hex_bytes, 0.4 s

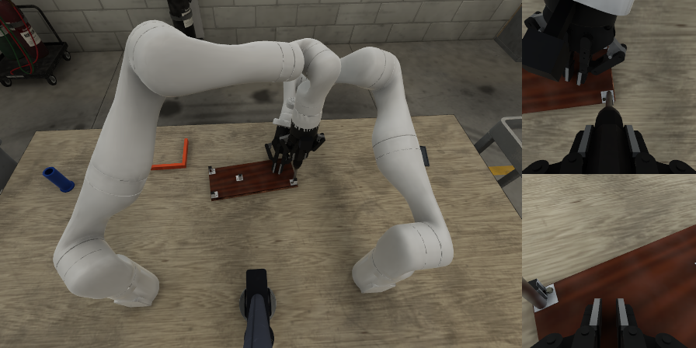R 61 774 537, -23 61 -75, -96 0 29, 13. L 119 639 495, 0 100 0, 100 0 5, 28. Camera 813, 0 84 55, 100 0 0

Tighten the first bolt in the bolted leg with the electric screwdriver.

800800800800800800D9081B7F3749800800800FFD
